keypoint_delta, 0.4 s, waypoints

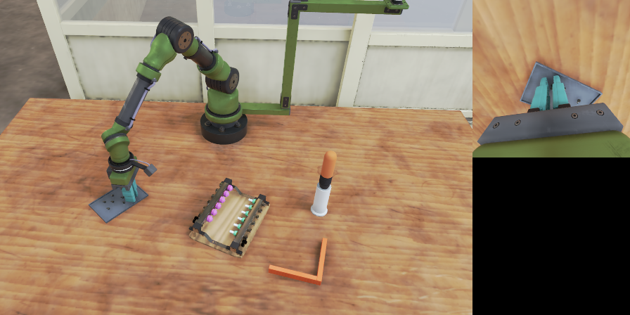R -318 868 779, 0 100 0, -12 0 -99, 12. Camera 884, 0 68 74, 100 0 0

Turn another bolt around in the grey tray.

R500500500498501488501501512
